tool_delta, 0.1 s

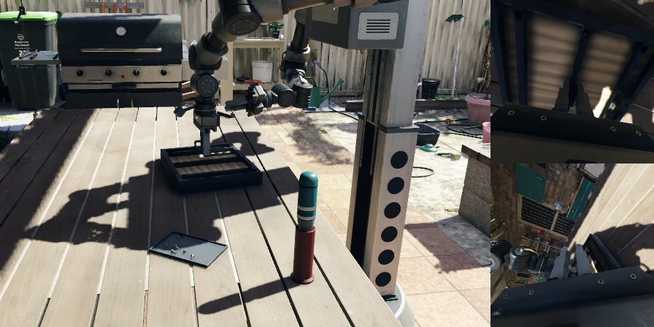R -51 375 1614, -92 12 -37, -14 79 59, 15. L -118 468 1405, 0 100 0, -33 0 94, 13. Base. Camera 543, 1 34 94, 100 -2 0

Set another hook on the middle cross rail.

R500500500 L500501502500500500487 B500500500
